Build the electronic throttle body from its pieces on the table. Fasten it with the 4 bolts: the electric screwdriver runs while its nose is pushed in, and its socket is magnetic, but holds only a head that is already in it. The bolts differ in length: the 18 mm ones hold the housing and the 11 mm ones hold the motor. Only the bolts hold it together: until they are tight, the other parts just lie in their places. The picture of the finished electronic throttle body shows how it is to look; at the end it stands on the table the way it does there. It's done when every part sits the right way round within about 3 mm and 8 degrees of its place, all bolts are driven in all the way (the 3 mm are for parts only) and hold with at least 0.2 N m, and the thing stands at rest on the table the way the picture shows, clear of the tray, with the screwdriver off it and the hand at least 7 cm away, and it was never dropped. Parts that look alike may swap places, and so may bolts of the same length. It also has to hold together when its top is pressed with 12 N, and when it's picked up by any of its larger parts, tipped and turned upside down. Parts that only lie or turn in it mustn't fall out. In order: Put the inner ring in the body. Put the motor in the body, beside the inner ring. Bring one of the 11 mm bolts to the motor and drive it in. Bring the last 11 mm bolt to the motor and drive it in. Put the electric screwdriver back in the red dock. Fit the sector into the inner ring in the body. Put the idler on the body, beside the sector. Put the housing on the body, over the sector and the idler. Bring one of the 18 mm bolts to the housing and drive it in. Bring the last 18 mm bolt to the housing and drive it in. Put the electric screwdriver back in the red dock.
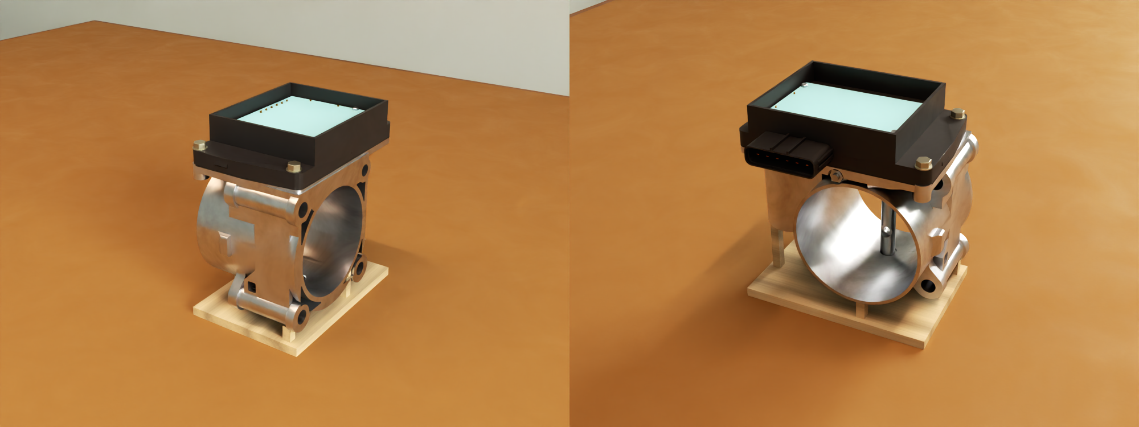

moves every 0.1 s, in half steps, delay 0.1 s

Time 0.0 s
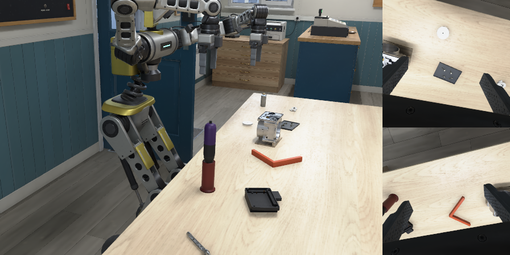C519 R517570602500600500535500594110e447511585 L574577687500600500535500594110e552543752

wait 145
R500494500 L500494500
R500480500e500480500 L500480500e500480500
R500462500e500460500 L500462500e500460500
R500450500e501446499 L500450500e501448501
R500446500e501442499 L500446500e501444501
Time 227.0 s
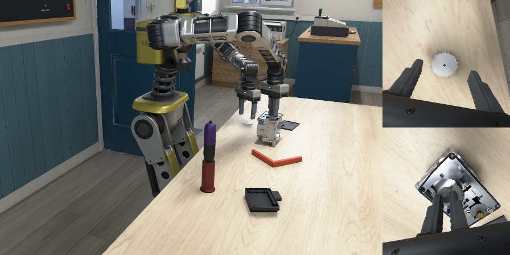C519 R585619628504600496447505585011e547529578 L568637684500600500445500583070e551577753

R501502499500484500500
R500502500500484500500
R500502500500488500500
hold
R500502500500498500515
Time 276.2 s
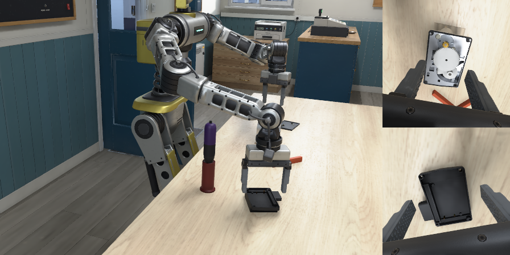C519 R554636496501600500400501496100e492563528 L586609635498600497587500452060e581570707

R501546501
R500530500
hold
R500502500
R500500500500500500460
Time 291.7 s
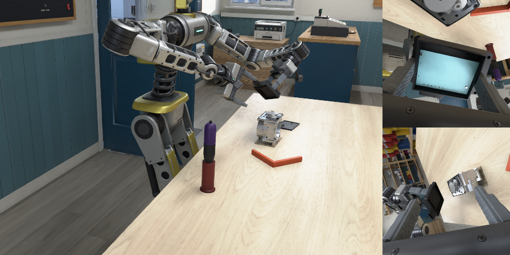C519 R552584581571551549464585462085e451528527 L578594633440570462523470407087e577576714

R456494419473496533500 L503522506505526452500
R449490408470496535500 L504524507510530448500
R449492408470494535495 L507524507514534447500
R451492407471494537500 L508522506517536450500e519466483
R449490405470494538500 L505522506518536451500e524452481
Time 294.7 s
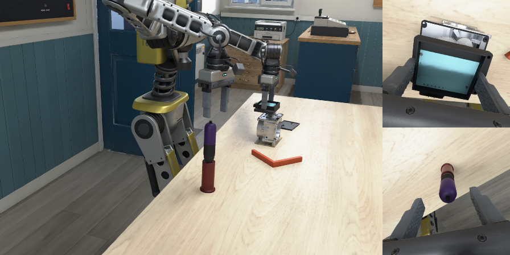C519 R519586521500600500435500424070e452507533 L581611636499600500455500411087e583567707

L522512488
L510518493
L503520497
L501518499
L500512500
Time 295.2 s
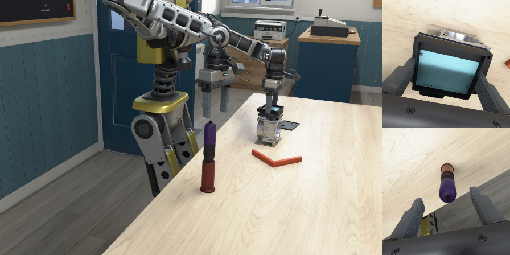C519 R519586521500600500435500424070e452507533 L584616634499600501456500410087e583568706

L500508500
L500506500
L500506500
L500506500
L500506500499498501500
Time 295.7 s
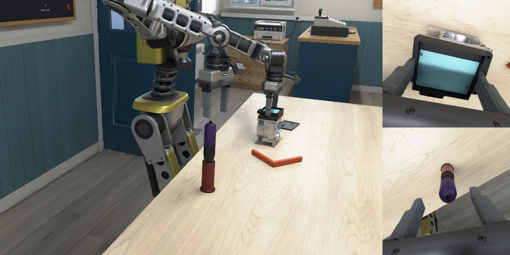C519 R519586521500600500435500424070e452507533 L584617634500600501456501410087e582568705

L497502500
L496502501499500501500
hold
L499502501
L499504501
hold
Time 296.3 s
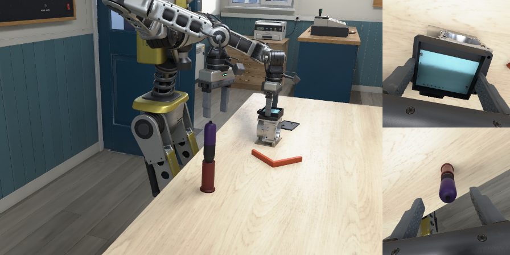C519 R519586521500600500435500424070e452507533 L584617634500600501456501410087e582568706

L499506501
L499506501499502501500
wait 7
L499500501499500501500
L499498501
hold
L499500501
L499502501501498501500
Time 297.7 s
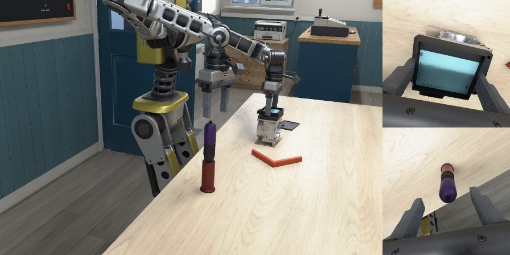C519 R519586521500600500435500424070e452507533 L584617634500600500456500410087e582568706

L499504501
L500506500
hold
L500506500499502501500
L497506500
hold
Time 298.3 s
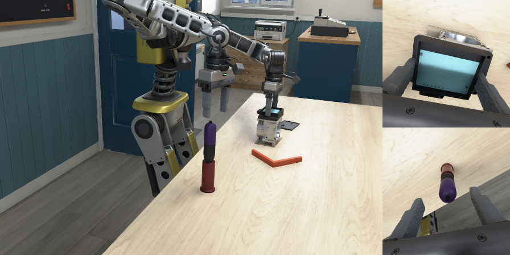C519 R519586521500600500435500424070e452507533 L584617634500600501456501410087e582568706

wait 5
L500506500499502501514
L500506500499502501512
L500504500499500501500
hold
hold
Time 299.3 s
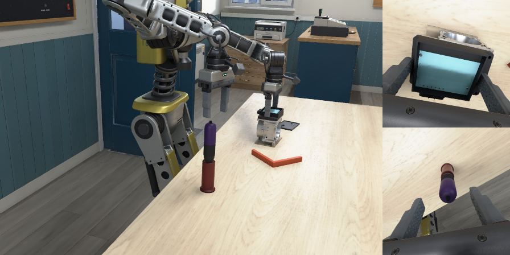C519 R519586521500600500435500424070e452507533 L584618634500600500455500411099e582569706

L500490500
L500476500
L500464500
L500456500
L500458500
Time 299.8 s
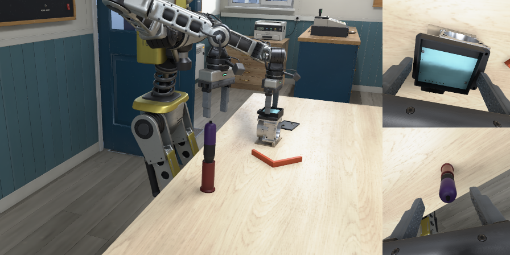C519 R519586521500600500435500424070e452507533 L584612634500600500455500411099e583566706

L500472500
L499484499
hold
hold
hold
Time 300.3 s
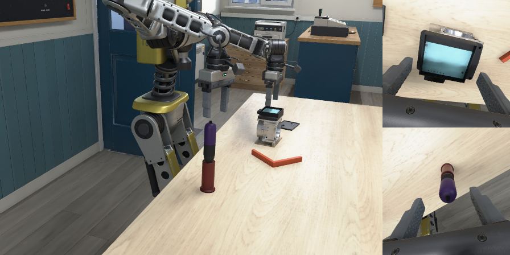C519 R519586521500600500435500424070e452507533 L584607634500600500455500411099e584564705

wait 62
L505494506500496500495
L513482520500484500500e506474522
L523472541500470500486
L535468563500456500500e500470559
L543478577500444500488
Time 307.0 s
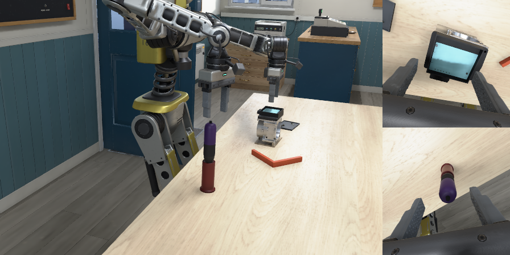C519 R519586521500600500435500424070e452507533 L588603641500600500470500405084e585559714

L548498583500438500500
L545524583501438501490
L543546577500442500500
L539564570501448499491
L537574564501452499500
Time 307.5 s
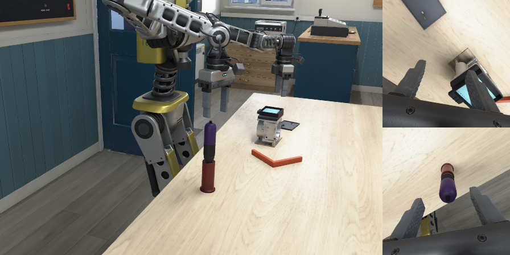C519 R519586521500600500435500424070e452507533 L600608662500600500526500403053e578560732

L534580558500458500494
L530586554500462500500
L523586544501470499500
L517580531501480499500
L509566516500488500500
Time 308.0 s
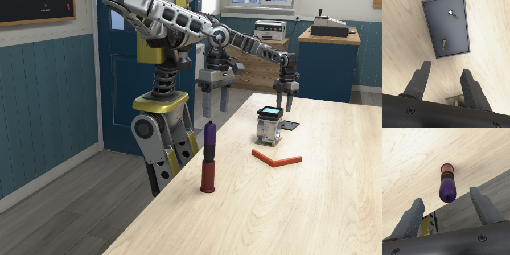C519 R519586521500600500435500424070e452507533 L608630676500600501558501418047e572566738

L504546507500494500500
L501526501499498499503
L500510500
L500502500500500500494
hold
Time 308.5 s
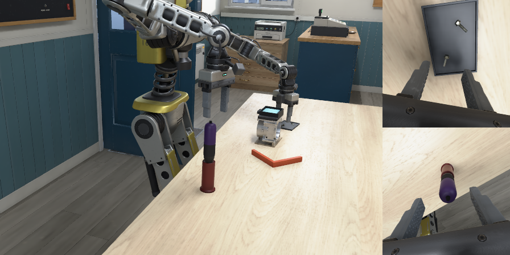C519 R519586521500600500435500424070e452507533 L609639678500600500561500421050e571569738

hold
hold
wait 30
R500500500500500500493 L500500500500500500487
R496510504 L499506499
R491526508500500500493 L499514499500498500478
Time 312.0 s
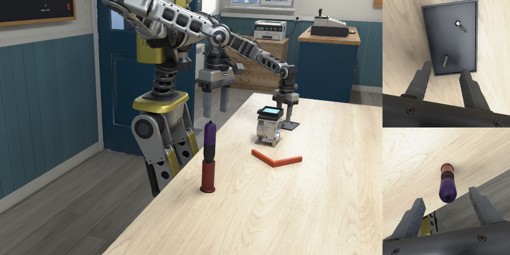C519 R519586521500600500435500424063e452507533 L609639678499600500561500421031e571569737

R488544511 L499522499
R487558509 L499530499500498500500
R493562507e509518489 L499530499
R497558503 L499524501
R500552500 L500512500
